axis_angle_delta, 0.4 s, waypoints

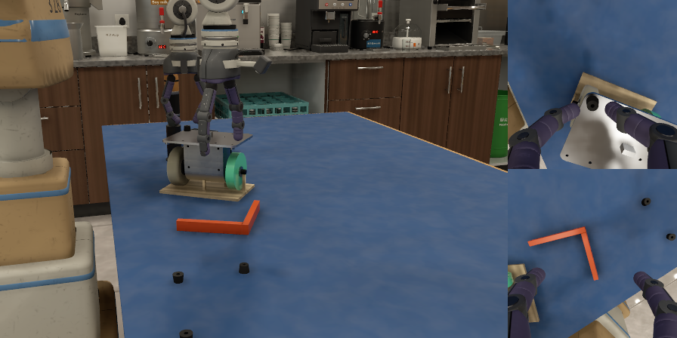R 362 -290 938, -1 0 -100, -66 -75 1, 98, tips 0 -61 150, 0 54 152. L 357 51 911, 1 0 -100, 98 -17 1, 26, tips 0 22 146, 0 -21 147. Base. Camera 167 -1175 1139, 26 93 -27, 96 -27 0

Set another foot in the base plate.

right position: 0.0 -7.4 -6.0; rotation: 0.03 -0.03 -1.00 6.4; gripper: 4.2; thumb: 0.0 2.6 -0.2; index: 0.0 -4.0 -0.7
left position: 0.0 2.7 7.6; rotation: 0.60 0.12 0.79 0.2; gripper: 2.7; thumb: 0.0 0.0 0.0; index: 0.0 0.0 0.0
base: 0.0 0.0 0.0
